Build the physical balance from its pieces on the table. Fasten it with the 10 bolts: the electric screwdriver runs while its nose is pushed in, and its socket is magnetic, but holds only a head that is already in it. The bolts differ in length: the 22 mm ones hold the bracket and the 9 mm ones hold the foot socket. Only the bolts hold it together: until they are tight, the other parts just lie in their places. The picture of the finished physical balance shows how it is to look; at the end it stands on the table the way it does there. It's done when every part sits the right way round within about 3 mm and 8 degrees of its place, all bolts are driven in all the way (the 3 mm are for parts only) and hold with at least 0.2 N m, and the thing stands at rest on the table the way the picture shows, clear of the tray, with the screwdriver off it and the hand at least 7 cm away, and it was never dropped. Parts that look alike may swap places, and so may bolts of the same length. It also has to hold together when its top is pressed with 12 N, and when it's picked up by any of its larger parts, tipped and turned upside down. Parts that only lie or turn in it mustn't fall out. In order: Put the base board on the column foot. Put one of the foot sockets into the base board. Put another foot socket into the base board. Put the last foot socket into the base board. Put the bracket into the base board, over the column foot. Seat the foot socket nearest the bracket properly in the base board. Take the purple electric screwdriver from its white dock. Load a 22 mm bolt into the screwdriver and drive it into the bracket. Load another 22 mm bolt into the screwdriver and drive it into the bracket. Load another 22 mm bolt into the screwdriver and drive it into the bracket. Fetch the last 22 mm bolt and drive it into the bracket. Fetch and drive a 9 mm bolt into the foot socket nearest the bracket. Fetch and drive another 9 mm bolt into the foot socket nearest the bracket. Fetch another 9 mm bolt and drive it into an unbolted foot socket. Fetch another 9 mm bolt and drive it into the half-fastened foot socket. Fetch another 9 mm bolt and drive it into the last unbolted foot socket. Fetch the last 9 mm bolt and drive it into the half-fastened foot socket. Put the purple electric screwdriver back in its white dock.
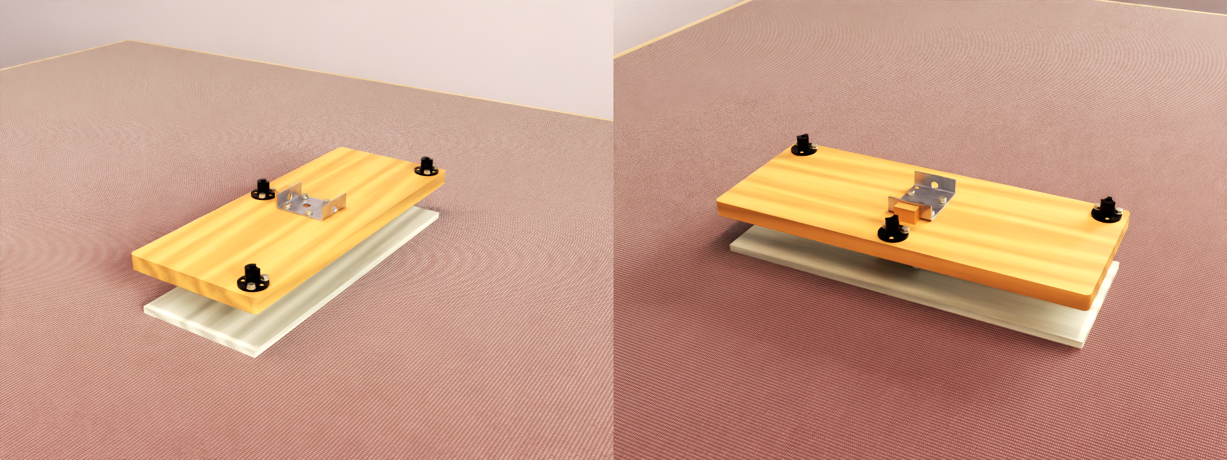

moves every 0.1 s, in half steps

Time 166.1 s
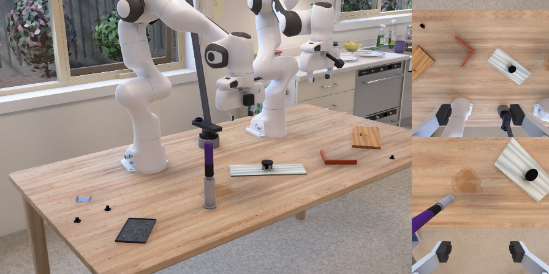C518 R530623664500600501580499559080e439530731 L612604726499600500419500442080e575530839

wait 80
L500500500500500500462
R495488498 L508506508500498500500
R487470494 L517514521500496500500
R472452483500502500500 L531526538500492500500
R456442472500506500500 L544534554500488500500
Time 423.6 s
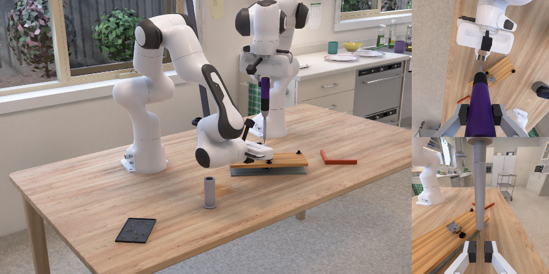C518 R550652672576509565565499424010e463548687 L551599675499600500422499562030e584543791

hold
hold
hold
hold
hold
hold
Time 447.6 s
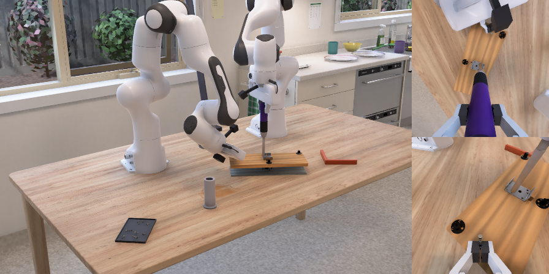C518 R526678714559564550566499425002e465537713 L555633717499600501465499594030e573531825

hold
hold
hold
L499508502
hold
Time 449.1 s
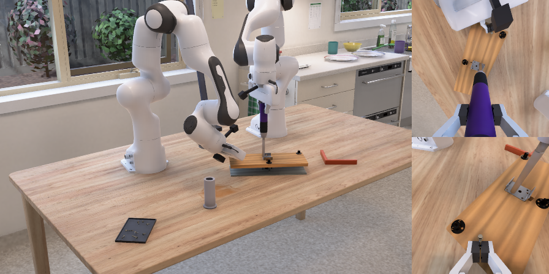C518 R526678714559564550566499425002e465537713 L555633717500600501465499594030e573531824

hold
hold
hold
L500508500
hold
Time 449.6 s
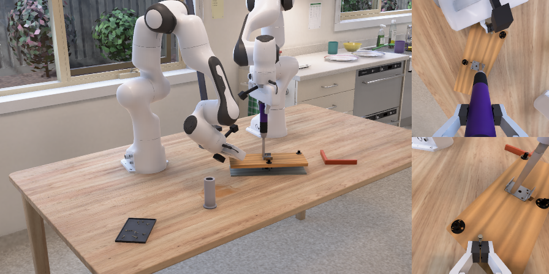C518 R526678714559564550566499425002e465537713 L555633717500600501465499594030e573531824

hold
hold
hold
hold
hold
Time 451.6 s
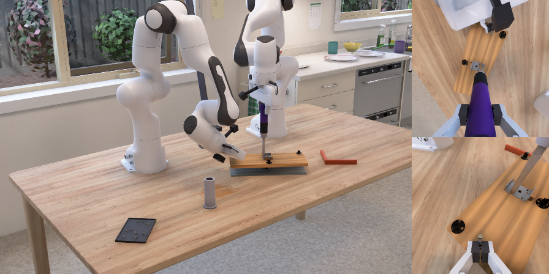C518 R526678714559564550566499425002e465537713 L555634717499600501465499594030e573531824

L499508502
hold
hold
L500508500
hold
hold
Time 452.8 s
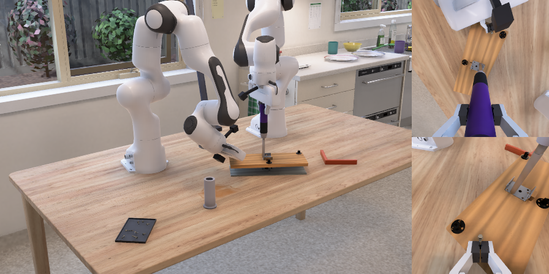C518 R526679714559564550566499425002e465537713 L555634717500600501465499594030e573531824

R500502500
R500504500
R500504500
hold
R500502500
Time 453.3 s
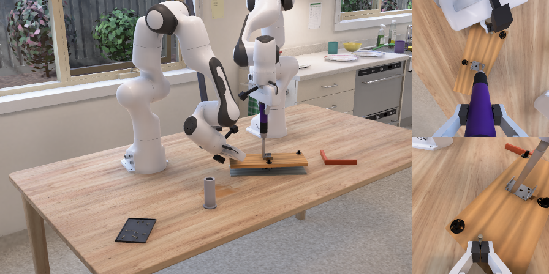C518 R526679714559564550566499425002e466537713 L555634717500600501465499594030e573531824

hold
hold
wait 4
R500502500
hold
R500502500
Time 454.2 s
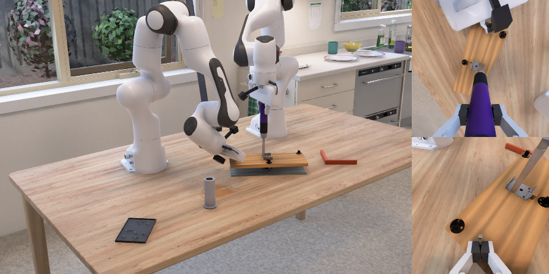C518 R526680714559564550566499425002e466537712 L555634717500600501465499594030e573531824

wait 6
R500504500
hold
hold
hold
hold
hold
L500504500500498500500
L499500502500494500500
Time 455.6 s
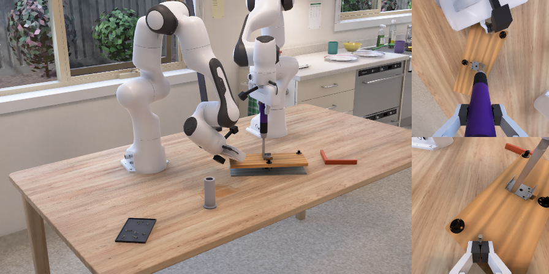C518 R526680714559564550566499425002e466537712 L555634717500600501464499593030e573531824

L499496502500494500500
L502496501
L500496500
L500494500
L498490499
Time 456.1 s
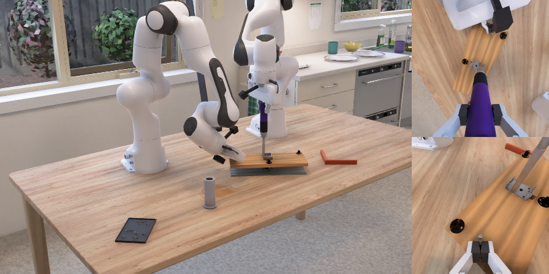C518 R526680714559564550566499425002e466537712 L555633718500600501462499592030e573531825

L501486498
hold
L500494500
hold
hold
hold
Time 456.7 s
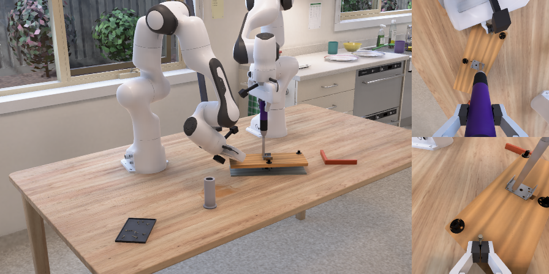C518 R526680714559564550566499425002e466537712 L555631718500600501462499592030e573531826

R498500499 L500494500
R492486494 L501478498
R488466484501500498500 L499456493500504500500
R496442465506500492500 L498432479500522500500
R509432449513500486500 L497420463500540500500
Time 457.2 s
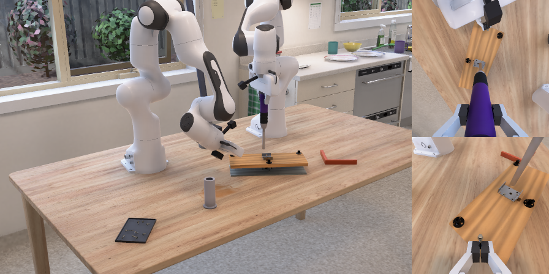C518 R525671709561560551565498424002e459534716 L555621715500600501472499596030e572531827

R532436433520498478500 L495422443500552500500
R550448426523498473500 L491430426500560500500
R561456422526500472500 L491434417500562500500
R565458422526502472500 L493436416499562502500
R567458423524500471500 L495438417499562502500
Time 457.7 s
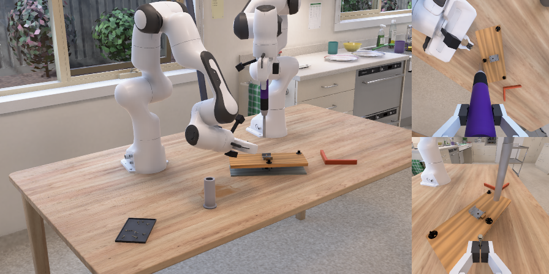C518 R538658690571534562566499425002e460537706 L553603695500600502528498596030e578533813

R566460426523500473500 L497442418499560502500
R559466432521502477500 L494444421497558501500
R549474443518502479500 L493454427497554501500e525538424
R536484459512502483500 L493470442500540500500
R522492475509502489500 L497490457500522500500
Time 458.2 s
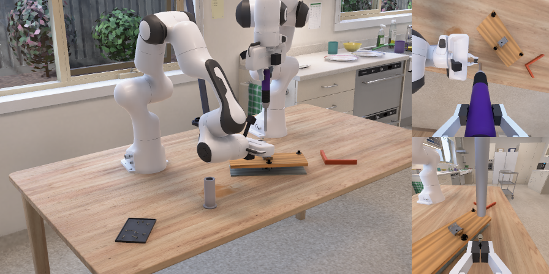C518 R551651675575511565566499424002e466545693 L552592677501600502568498573030e585542793

R510496487 L495508478499510502500
L499516493
L500510500
R502500501
L500498500
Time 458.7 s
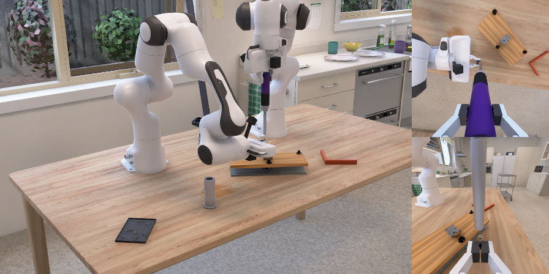C518 R552650674576509565565499424002e467546691 L551594675500600502570499571030e585544790

hold
hold
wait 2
L500502500
L499510497
L499514497
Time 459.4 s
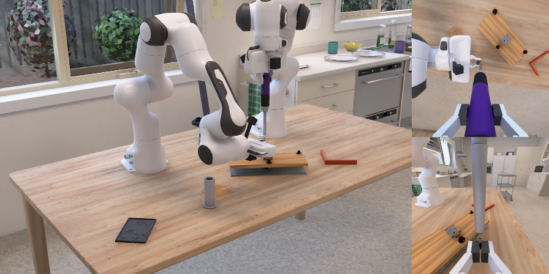C518 R552650674576509565565499424002e467546691 L551595675500600501570499571030e585544790

L501512498
L500508500
L500506500
L501502498
R500498500 L504500495
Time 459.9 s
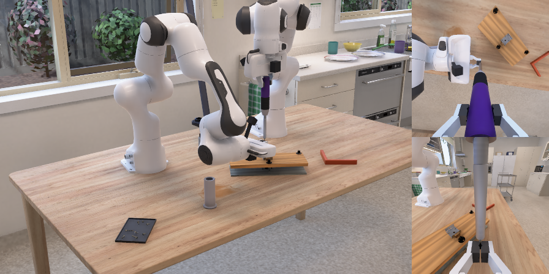C518 R552650674576509565565499424002e467546691 L551597675500600502570499571030e585544789

L503500499
L499500506
L495500507
L493500497
L499500493
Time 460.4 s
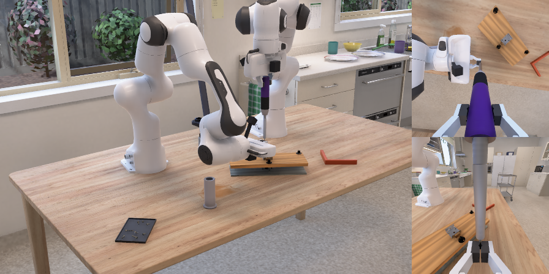C518 R552650674576509565565499424002e467546691 L551597675501600501570499572030e585544790

L508500497
L506500505
L497500507
L493500501
L494502493501500498500
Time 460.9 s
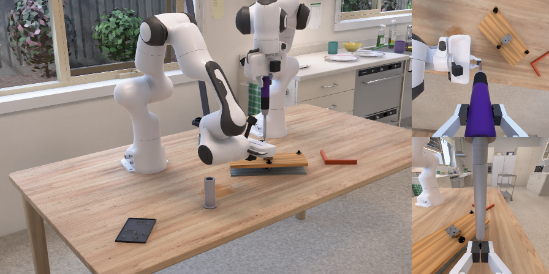C518 R552650675576509565565499424002e467546691 L551597675501600501570499571030e585544790

L501502492
L503500499
L503500503
hold
hold
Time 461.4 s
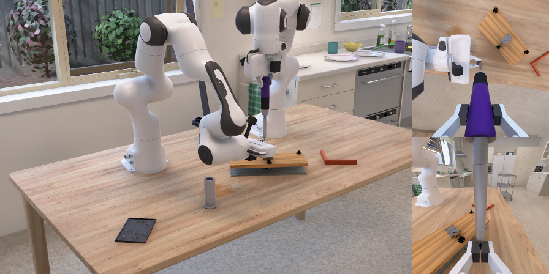C518 R552650674576509565565499424002e467546691 L551597675500600502570499572030e585544790

hold
L500500500
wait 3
L500500500500472500500
L500500500500426500500
L500500500500396500500
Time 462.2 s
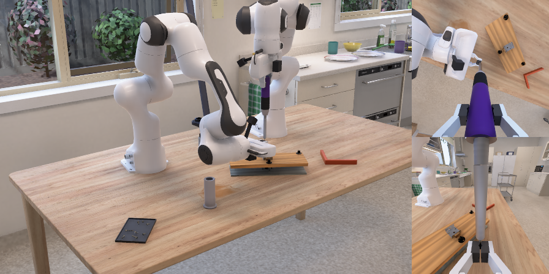C518 R552650674576509565565499424002e467546691 L551598675499600502540499592030e585544790

L498500499499390497500
L498498499501390498500
L501498498500390500500
L501496498500390500500
L498496499499392497500
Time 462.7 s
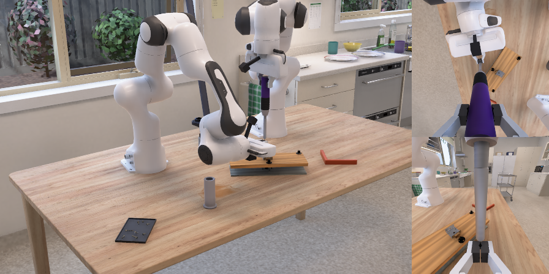C518 R552650674576509565565499424001e467546691 L551598674499600501441499581030e582543791

L498498499499420497500
L501498498500464500500
hold
hold
L498498499498500499500
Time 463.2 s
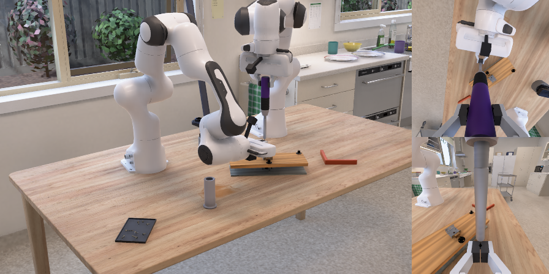C518 R552650674576509565565499424001e467546691 L551598674499600501422499563030e581543791

hold
L500498500498498499500
hold
hold
L501498498
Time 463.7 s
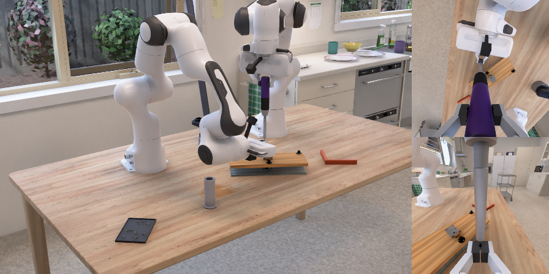C518 R552650674576509565565499424001e467546691 L551598674499600501422499562030e581543791

R500500500500500500514
R500500500500500500509
hold
hold
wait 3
R495504496
